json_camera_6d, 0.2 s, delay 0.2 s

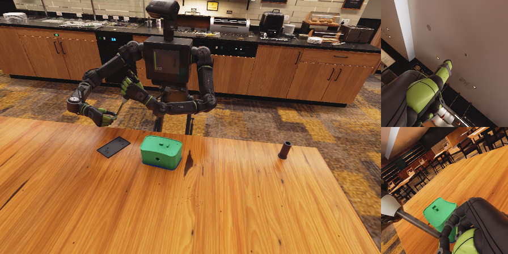R -368 -52 1007, 87 8 49, 37 54 -76, 0, tips 17 39 106, 19 52 108, 7 45 63, -10 43 56, -22 41 51. L -309 -238 963, -63 -69 35, 45 5 89, 0, tips 64 -95 80, 22 -40 76, 5 -37 74, -11 -36 74, -29 -46 78. Base. Camera 748, 5 -80 -59
{"right": {"position": [-0.368, -0.052, 1.007], "rotation": [0.321, -0.840, -0.438, 0.374, 0.537, -0.756], "gripper": 0.000, "thumb": [0.017, 0.039, 0.106], "index": [0.019, 0.052, 0.108], "middle": [0.007, 0.045, 0.063], "ring": [-0.010, 0.043, 0.056], "little": [-0.022, 0.041, 0.051]}, "left": {"position": [-0.309, -0.238, 0.963], "rotation": [0.638, -0.718, -0.278, 0.446, 0.051, 0.893], "gripper": 0.000, "thumb": [0.064, -0.095, 0.080], "index": [0.022, -0.040, 0.076], "middle": [0.005, -0.037, 0.074], "ring": [-0.011, -0.036, 0.074], "little": [-0.029, -0.046, 0.078]}, "base": [0.000, 0.000, 0.000]}

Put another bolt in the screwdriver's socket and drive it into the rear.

{"right": {"position": [-0.376, -0.042, 1.012], "rotation": [0.323, -0.839, -0.438, 0.374, 0.538, -0.756], "gripper": 0.000, "thumb": [0.018, 0.041, 0.105], "index": [0.020, 0.049, 0.106], "middle": [0.007, 0.044, 0.066], "ring": [-0.010, 0.041, 0.059], "little": [-0.021, 0.040, 0.053]}, "left": {"position": [-0.309, -0.239, 0.963], "rotation": [0.638, -0.719, -0.275, 0.447, 0.055, 0.893], "gripper": 0.000, "thumb": [0.064, -0.096, 0.080], "index": [0.022, -0.041, 0.072], "middle": [0.005, -0.038, 0.068], "ring": [-0.011, -0.037, 0.070], "little": [-0.029, -0.046, 0.076]}, "base": [0.000, 0.000, 0.000]}
